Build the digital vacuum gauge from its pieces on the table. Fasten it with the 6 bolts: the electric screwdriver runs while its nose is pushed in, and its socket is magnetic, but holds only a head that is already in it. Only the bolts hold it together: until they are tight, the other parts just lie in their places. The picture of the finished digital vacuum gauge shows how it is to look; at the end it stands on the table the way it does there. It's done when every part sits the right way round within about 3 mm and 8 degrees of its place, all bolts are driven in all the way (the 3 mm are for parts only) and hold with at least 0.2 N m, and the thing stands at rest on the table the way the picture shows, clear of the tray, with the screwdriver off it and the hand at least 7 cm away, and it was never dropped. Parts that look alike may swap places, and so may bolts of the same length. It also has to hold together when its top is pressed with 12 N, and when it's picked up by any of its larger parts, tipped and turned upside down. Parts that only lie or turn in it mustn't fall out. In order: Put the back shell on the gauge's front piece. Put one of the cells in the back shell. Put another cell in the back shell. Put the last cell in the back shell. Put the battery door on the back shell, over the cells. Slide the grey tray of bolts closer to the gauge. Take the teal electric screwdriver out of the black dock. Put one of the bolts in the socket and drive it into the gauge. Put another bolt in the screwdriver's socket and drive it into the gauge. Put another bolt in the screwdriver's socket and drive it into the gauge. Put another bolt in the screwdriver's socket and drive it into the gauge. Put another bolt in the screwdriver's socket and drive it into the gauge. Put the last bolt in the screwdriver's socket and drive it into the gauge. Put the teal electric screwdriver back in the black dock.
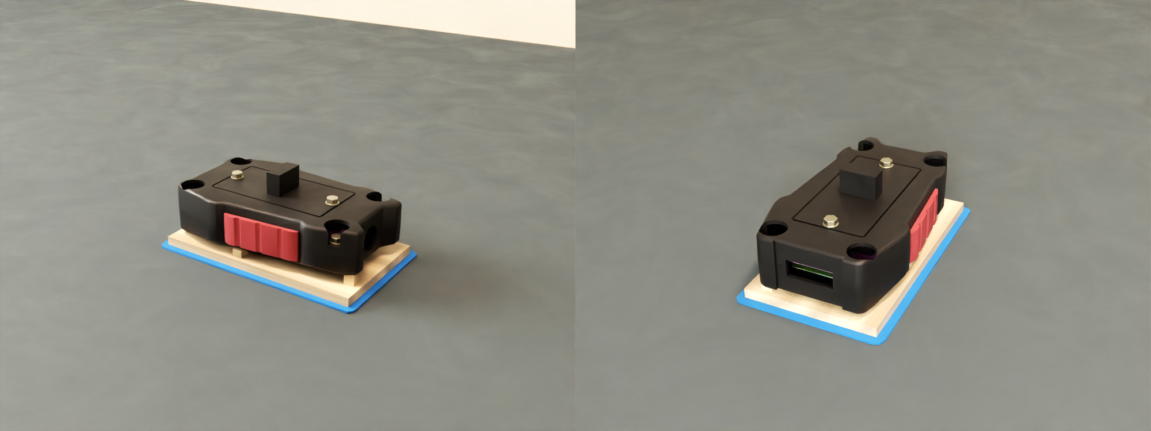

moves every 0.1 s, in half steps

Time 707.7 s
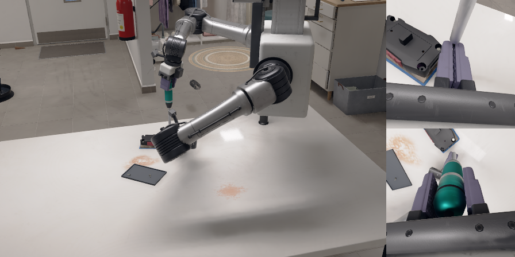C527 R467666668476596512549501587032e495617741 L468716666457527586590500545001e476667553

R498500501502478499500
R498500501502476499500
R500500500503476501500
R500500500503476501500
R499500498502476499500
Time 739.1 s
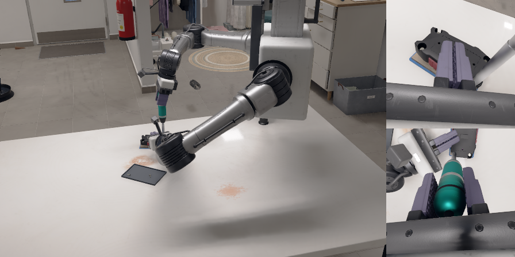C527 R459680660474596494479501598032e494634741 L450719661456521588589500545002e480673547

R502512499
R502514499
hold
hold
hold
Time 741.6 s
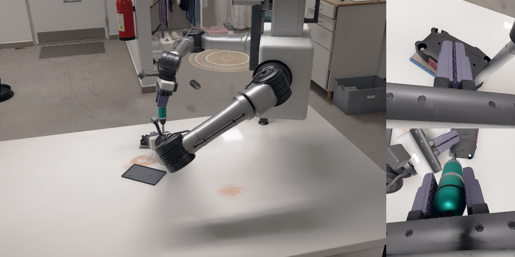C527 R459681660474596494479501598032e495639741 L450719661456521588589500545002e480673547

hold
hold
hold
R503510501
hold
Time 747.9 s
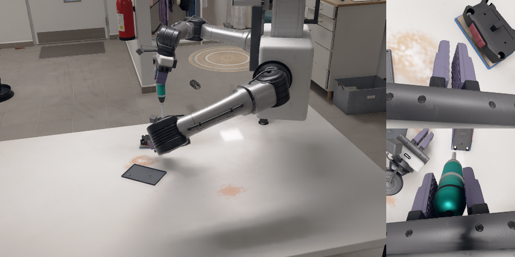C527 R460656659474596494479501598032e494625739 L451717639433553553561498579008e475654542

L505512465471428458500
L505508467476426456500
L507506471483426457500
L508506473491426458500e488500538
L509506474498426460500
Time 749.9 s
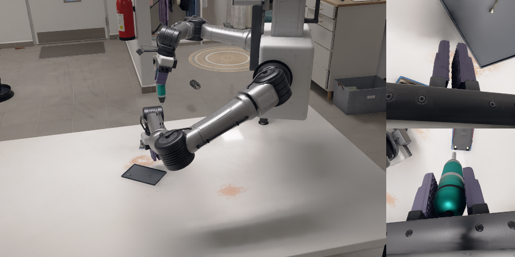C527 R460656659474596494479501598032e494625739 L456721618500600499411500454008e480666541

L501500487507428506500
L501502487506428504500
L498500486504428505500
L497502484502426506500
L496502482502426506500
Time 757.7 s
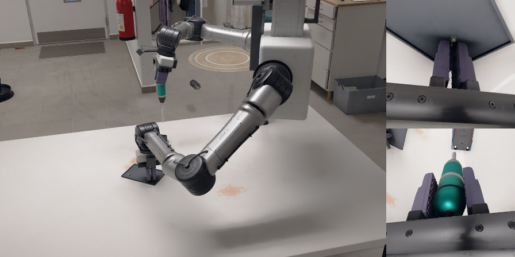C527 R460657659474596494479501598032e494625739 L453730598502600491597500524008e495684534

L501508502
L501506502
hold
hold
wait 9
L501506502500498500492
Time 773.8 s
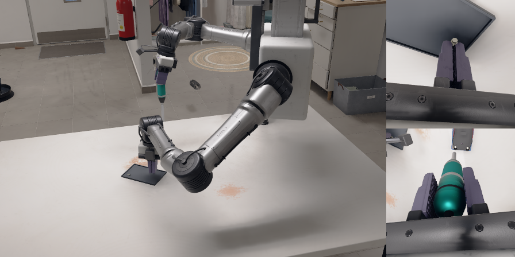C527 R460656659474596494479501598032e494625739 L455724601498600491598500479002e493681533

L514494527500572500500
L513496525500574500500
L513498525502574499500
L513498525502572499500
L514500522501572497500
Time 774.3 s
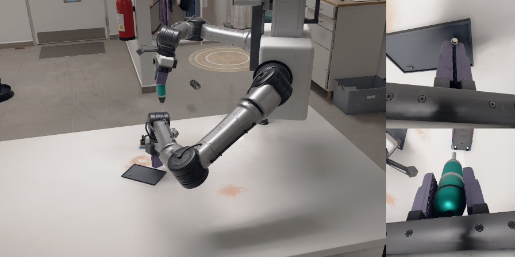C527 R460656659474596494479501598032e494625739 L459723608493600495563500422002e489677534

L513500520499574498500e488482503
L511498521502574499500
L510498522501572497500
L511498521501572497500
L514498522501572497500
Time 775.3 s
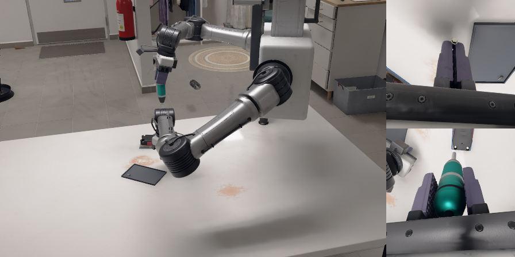C527 R460656659474596494479501598032e494625739 L465722619498600502437500423002e483670538

L512500519493574494500
L512500517491574495500
L512500517491574495500
L512500517489572496500
L512500517487572499500
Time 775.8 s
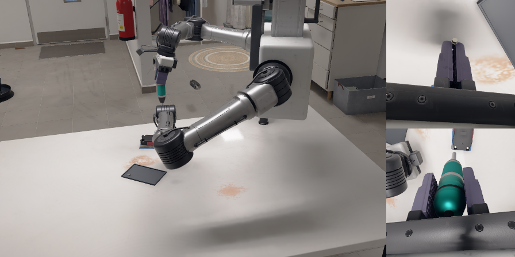C527 R460656659474596494479501598032e494625739 L468722624502600494402500480002e478667545

L509498516485574500500e476478539
L509498516484574503500
L506498515484572503500
L508498514483572505500
L509496516482572510500
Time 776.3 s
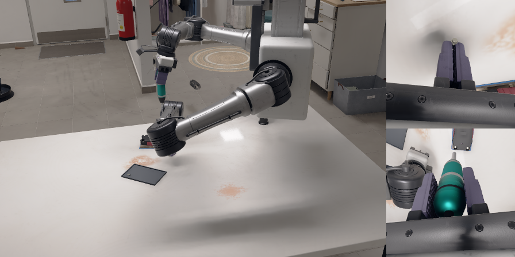C527 R460656659474596494479501598032e494625739 L471722628490598481411500546002e472661556

L508498518482572514500
L506498519482574519500e482472543
R503498503500508500500 L506498519484574522500
R509498505500518500500 L504496520485572526500
R514500507500530500500 L504496524489572529500
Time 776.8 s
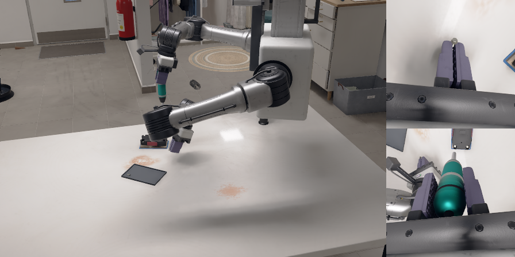C527 R461656660474596496486501599032e494625739 L473721633459590482461500592002e468655567

R517500508500540500500 L506496528493572534500
R517500508500544500500e498486496 L506496530496572537500
R514500507500544500500 L507494532502572539500
R514500507500544500500 L507494536509572542500
R514500507500544500500 L507494541514574542500e505520476
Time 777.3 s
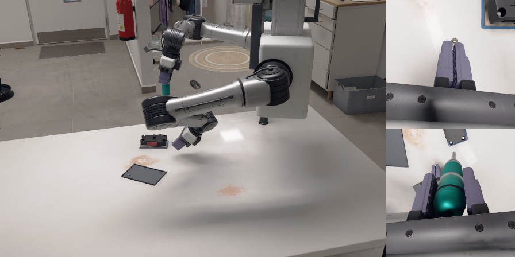C527 R465657662474596506525501597032e493623738 L474720642430569519527500596002e466649573

R514498507500544500500e501474493 L508492544521574543500e519554433
R513500505500542500500e502460495 L508488544530572544500e533572405
R513500505500544500500 L504484549535566539500e540566406
R515504504502544499500e498480490 L495486553533556531500
R514506503502542499500e501468487 L483488551523536518500e511518484
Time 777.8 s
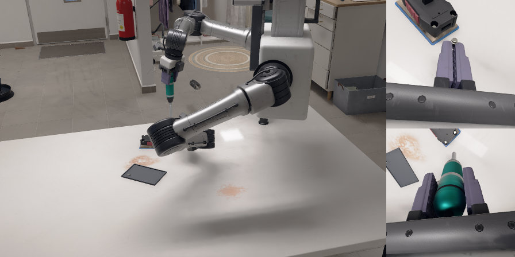C527 R469658664479596516561500579032e493617736 L476717655440532574578500563002e473663555

R509510500500542500500 L474492546510514509500
R506510498500536500500 L480496528
R505508496500526500500 L491498510500500500500
R505506496500514500500
hold
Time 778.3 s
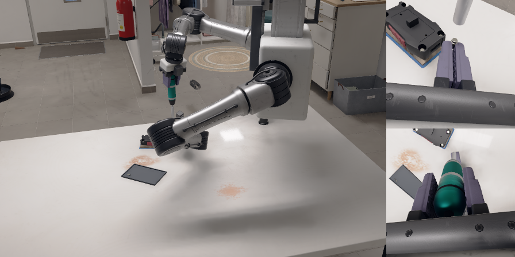C527 R471661663484596521581500559032e492615733 L473716661445526579582501557002e472664558

hold
hold
hold
hold
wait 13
R500500500e500494500
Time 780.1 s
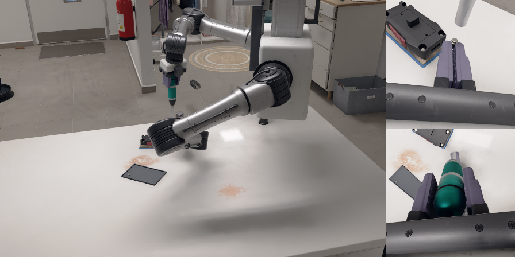C527 R471661663484596522581500559032e492615733 L473716661444526579582501557002e472664558

R499510498
R500518496
R503520497
R504514498
R500508500
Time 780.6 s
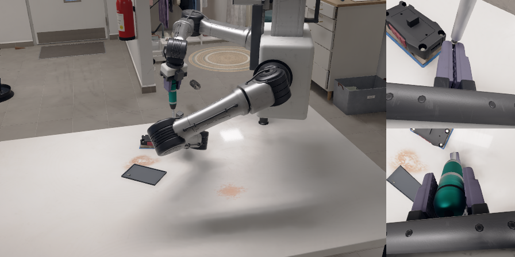C527 R472665663484596522581500559032e492617733 L473716661444527579582501557002e472663558

R498504501 L498498501
R498502501
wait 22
R500502500
R501502497
hold
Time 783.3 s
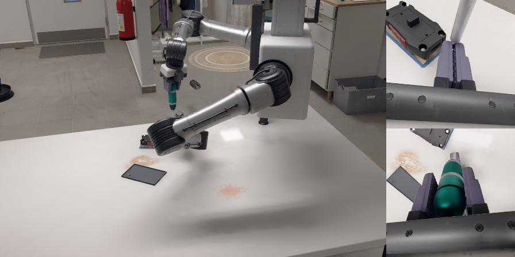C527 R471666663484596522581500559032e492617733 L473716661445527579582501557002e472663558

R500502500 L500498500
hold
R498500501
R498500501500496500500
R498500501500486500500
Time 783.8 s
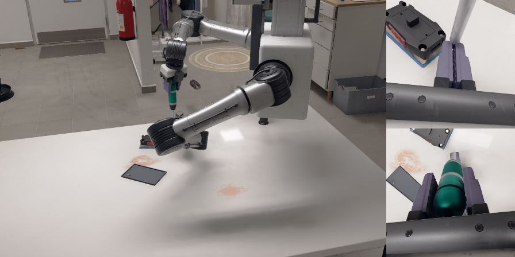C527 R471666663484596521580500560032e492617733 L473716661444527579582501557002e472663558

R498500501500478500500
R498500501500476500500
R500500500500476500500
R499500498500476500500
R499498498500476500500
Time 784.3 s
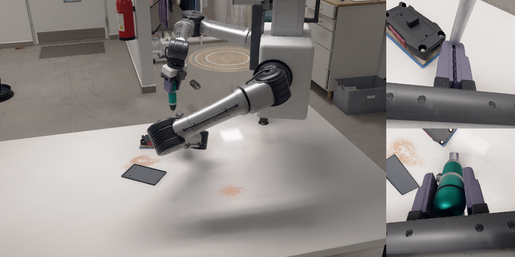C527 R471666662480596517566500575032e492618735 L473716661444526579582501557002e472663558

R499498498500476500500
R500498500500478500500
R500498500500478500500
R498498501500476500500
R498498501500476500500
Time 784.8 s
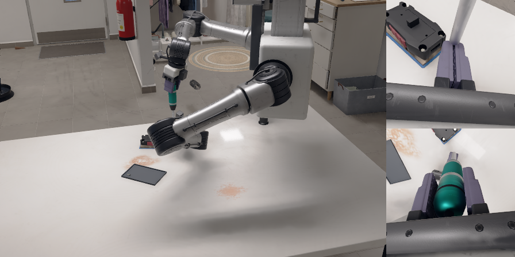C527 R471666662476596512548501588032e493619737 L473716661444526579582501557001e472663558

R500496500500476500500
R500496500502476499500
R499498498502476499500
R499498498500476500500e505494507
R501498497500476500500
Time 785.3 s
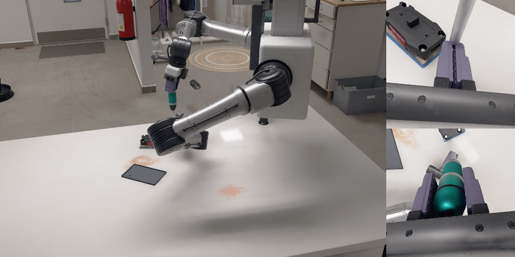C527 R470666662474596507527501596032e494619739 L473716661444526579582501557002e472663558

R499498498500478500500
R499498498500478500500
R499496498500476500500
R500496500500476500500
R500496500500476500500
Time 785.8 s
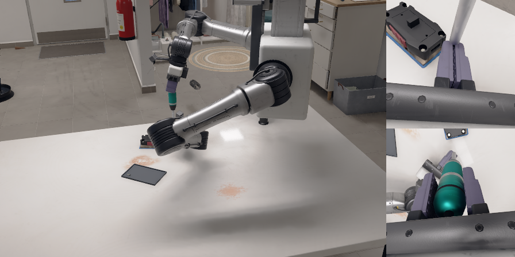C527 R470666662473596501505500600032e496619741 L473716661444526579582501557001e472663558

R499498498500476500500
R499498498500476500500
R499498498500476500500
R501498497500478500500
R500498500500484500500
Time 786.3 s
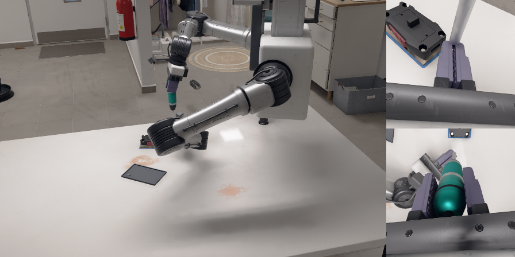C527 R470666661474596496483500599032e496620743 L473716661444526579582501557001e472663558

R500498500498498501500
R498498501498510501500
R500498500500516500500
R500498500500518500500
R501496502500520500500
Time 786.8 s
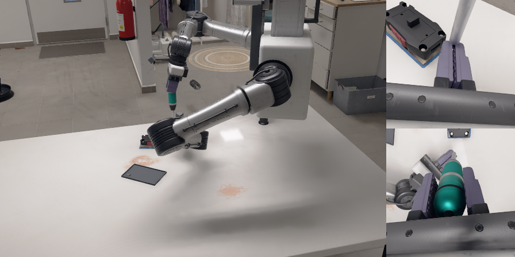C527 R470666661474596497491500600032e496620743 L473716661444526579582501557002e472664558

hold
R500498500500498500500
R500498500500490500500
R500498500500492500500
hold
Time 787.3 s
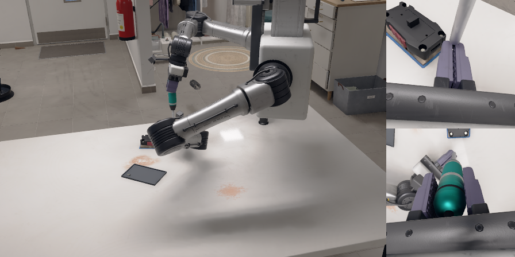C527 R470666661474596497491500600032e496620743 L473716661444526579582501557002e472663558

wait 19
R500496500
hold
hold
R500496500
hold
hold
hold
hold
hold
hold
hold
hold
hold
hold
hold
hold
hold
hold
hold
hold
hold
hold
L500502500500500500515
L500502500500500500509
hold
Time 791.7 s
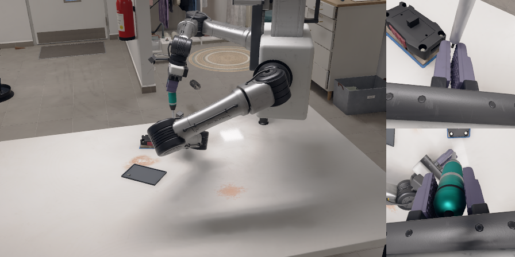C527 R470666661474596497491500600032e496620743 L473716661444526579582501557011e472664557

hold
hold
hold
hold
hold
hold
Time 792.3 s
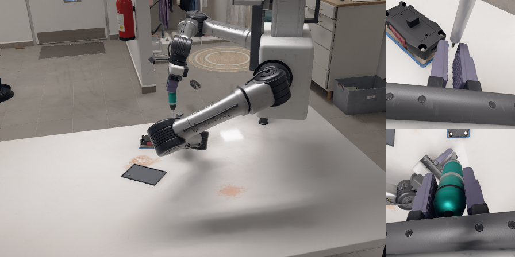C527 R470666661474596497491500600032e496620743 L473716661444526579582501557011e472664558

hold
hold
hold
hold
hold
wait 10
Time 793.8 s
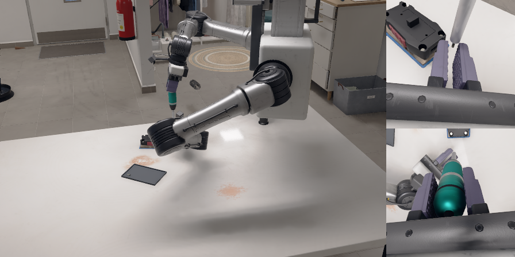C527 R470666661474596497491500600032e496620743 L473716661444526579582501557011e472664558

hold
hold
hold
hold
hold
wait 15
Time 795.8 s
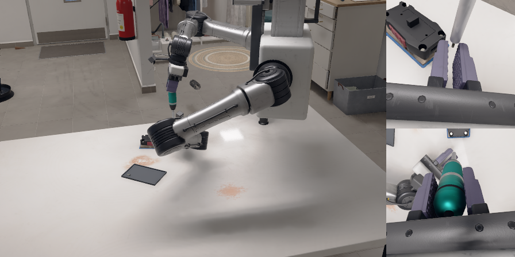C527 R470666661474596497491500600032e496620743 L473716661444526579582501557011e472664558

hold
hold
hold
hold
hold
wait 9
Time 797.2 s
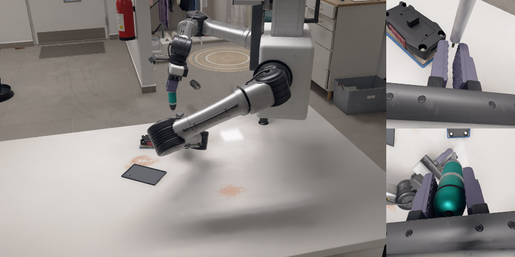C527 R470666661474596497491500600032e496620743 L473716661444526579582501557011e472664558

hold
hold
hold
hold
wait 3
R500490500
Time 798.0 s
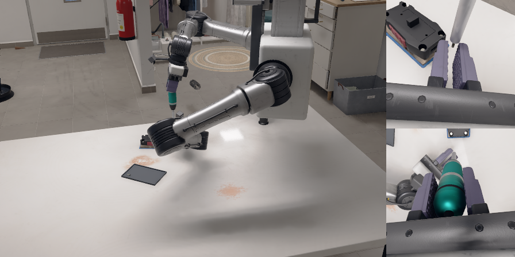C527 R470666661474596497491500600032e496620743 L473716661444526579582501557011e472664558

R497482503
R476482506500496500500
R453486507 L496500502500500500495
R436492508500494500500 L476492504499500498500
R427500512500492500500e498502494 L452484506497500497500
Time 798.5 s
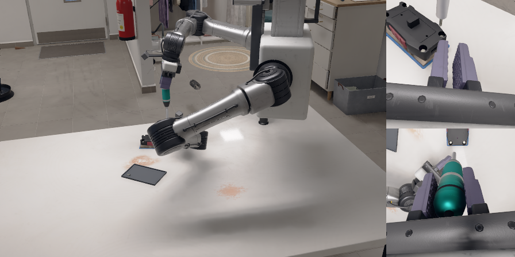C527 R462663663474597497488500599032e496620743 L471716661445527579582500557011e472663558

R421506515499492503500 L433486507494500496500
R421508515499492503500 L430492509493500494500
R430518511500492500500 L438504507496500495500e491472510
R442534508500492500500 L452516506497500497500
R467544504 L474520500
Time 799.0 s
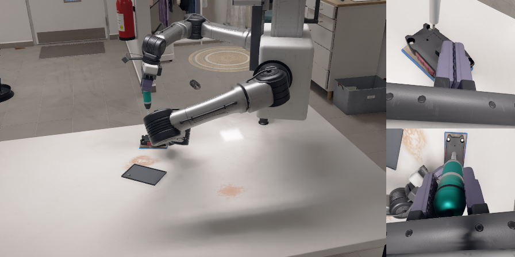C527 R443667666474596494481501598032e494623740 L455715663446532578582500557002e469655559

R489546500500496500500 L493518499497500499500
R501530497 L501514497
L502510499
L498508501
L498508501
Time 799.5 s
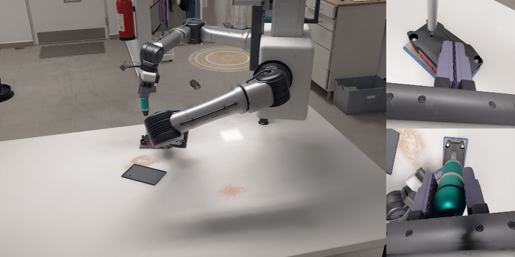C527 R441674666474596494479501598032e494627739 L454719663446533577582500557002e470657560

L500508500
hold
hold
hold
hold
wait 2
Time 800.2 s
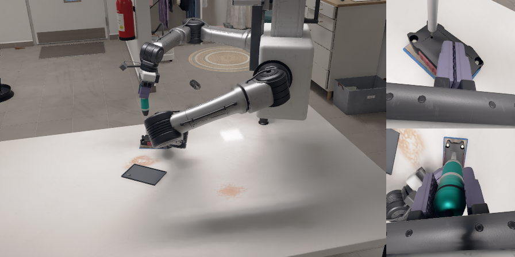C527 R441674666474596494479501598032e494627739 L453719663446533577582500557001e470658560

hold
hold
hold
hold
hold
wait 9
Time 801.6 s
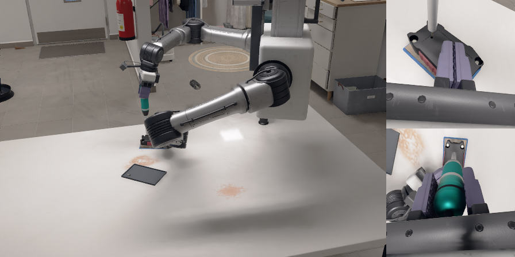C527 R441674666474596494479501598032e494627739 L453719663446533577582500557001e470658560

hold
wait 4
R501502502
R501504502
R501506502
R498506501
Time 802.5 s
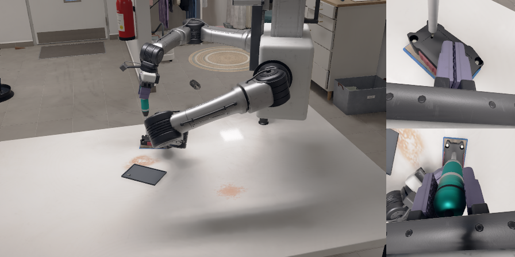C527 R441675666474596494479501598032e494628739 L453719663446533577582500557002e470658560

hold
R500500500
R502500499
hold
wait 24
R503498497
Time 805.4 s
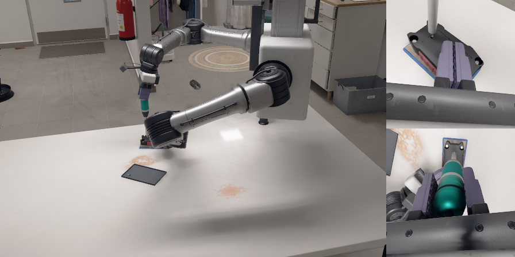C527 R441676666474596494479500598032e494628739 L453719663446533577582500557002e470658560

R503500497
R503500497
hold
R501498497
R501498497
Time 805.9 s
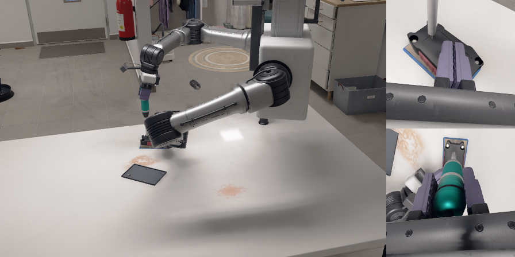C527 R441676665474596494479500598032e493628739 L453719663446533577582500557002e470658560

R503500497
hold
hold
R501500502
R499500503
